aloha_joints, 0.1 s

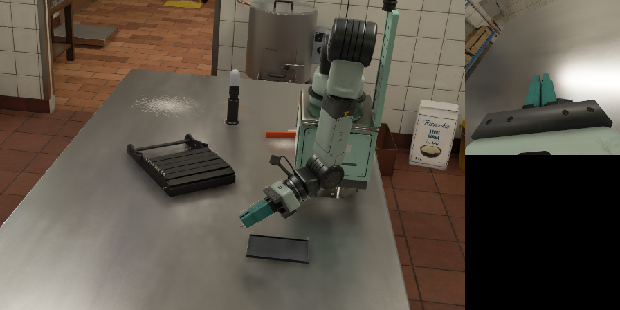R joints -89 64 -4 125 -126 63 26, 205 388 75, 78 40 -48, 33 -92 -23, 6. Camera 143 1740 874, 7 -90 -42, -99 -11 6
[-1.549, 1.116, -0.075, 2.185, -2.191, 1.100, 0.450, 0.07]

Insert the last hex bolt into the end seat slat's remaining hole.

[-1.485, 1.081, -0.026, 2.108, -1.941, 1.089, 0.543, 0.04]
